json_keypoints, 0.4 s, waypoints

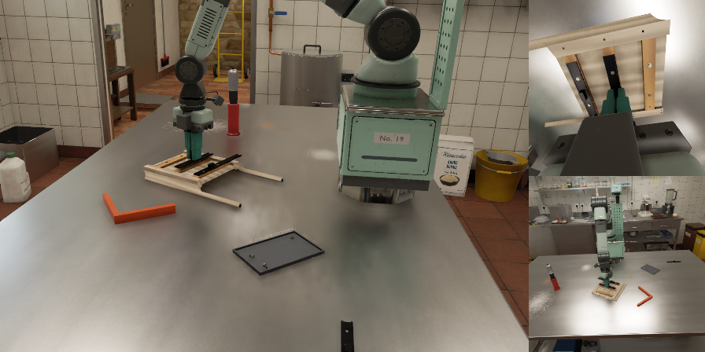R 474 -17 58, 0 0 -100, 90 -43 0, 7. Camera 167 1158 469, 9 -93 -36, -99 -11 3
{"arm": {"points": [474.2, -17.5, 178.0, 461.9, -11.7, 58.0, 486.1, -23.2, 58.0]}}

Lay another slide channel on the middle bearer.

{"arm": {"points": [473.9, -17.6, 172.2, 464.8, -13.3, 52.2, 482.9, -21.9, 52.2]}}
